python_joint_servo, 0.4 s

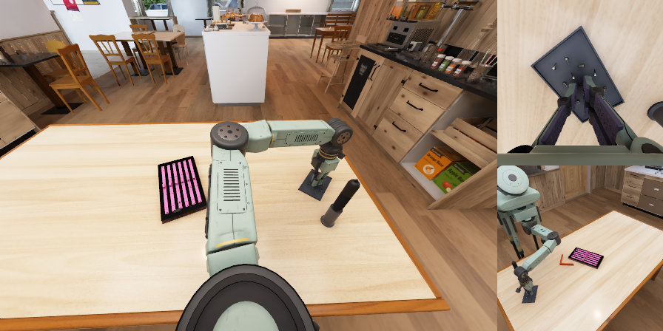R joints -11 98 97 91 82 83 -5, 686 -309 24, -1 0 -100, -96 -28 1, 10. Torso joints 604. Base. Head -2 45. Camera 237 -3 576, 71 -2 -71, -4 -100 0
arm.servo_j([-0.199, 1.705, 1.687, 1.586, 1.426, 1.451, -0.088])
arm.gripper.move(0.010)
torso.move(0.604)
base.move(0.000, 0.000, 0.000)
head.move(-0.035, 0.787)

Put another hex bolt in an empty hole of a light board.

arm.servo_j([-0.196, 1.700, 1.692, 1.584, 1.431, 1.445, -0.089])
